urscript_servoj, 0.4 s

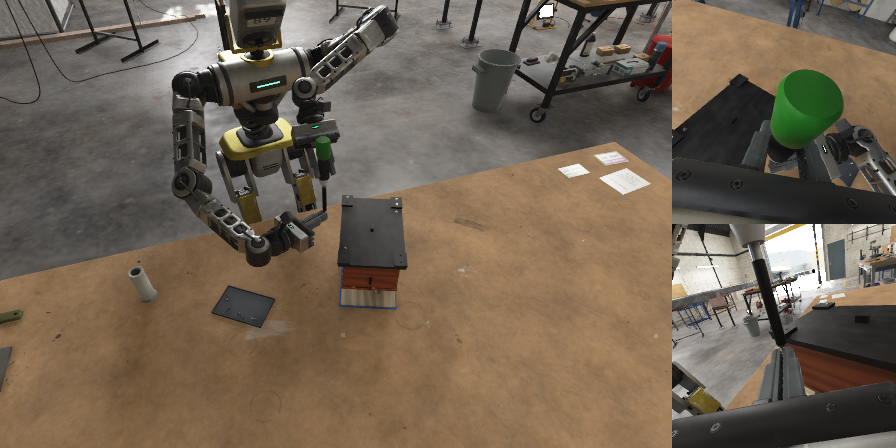R joints 57 21 -55 49 -40 84 -95, 517 -31 192, -25 97 -7, 97 25 0, 2. L joints 128 13 -115 105 -114 60 95, 523 -22 346, 78 -14 -61, -17 -98 0, 29. Torso joints 397. Base. Camera 1238 -380 960, -62 34 -71, 48 88 0
servoj([0.9986, 0.3702, -0.9655, 0.8523, -0.6930, 1.4682, -1.6533]) # right
rq_move(251) # right
servoj([2.2371, 0.2216, -2.0024, 1.8398, -1.9824, 1.0486, 1.6513]) # left
rq_move(188) # left
set_torso([0.397])
set_base([0.000, 0.000, 0.0000])

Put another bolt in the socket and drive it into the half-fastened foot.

servoj([0.9986, 0.3705, -0.9623, 0.8560, -0.6859, 1.4691, -1.6527]) # right
rq_move(247) # right
servoj([2.2236, 0.2168, -2.0106, 1.8513, -2.0057, 1.0508, 1.6758]) # left
rq_move(255) # left
set_base([0.000, 0.000, -0.0003])
